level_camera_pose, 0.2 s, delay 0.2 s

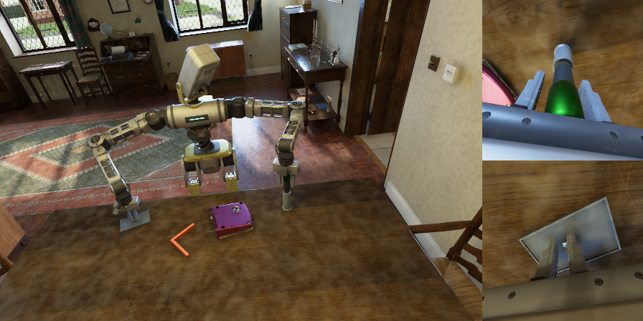R -645 948 948, 1 100 1, -99 1 -15, 15. L 124 823 976, 0 100 0, 91 0 -41, 52. Base. Camera 987, -6 57 82, 99 11 0
R339737487501600501401501485015 L531706494500600500591500459052 B500500500

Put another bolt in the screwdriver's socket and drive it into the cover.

L531706495
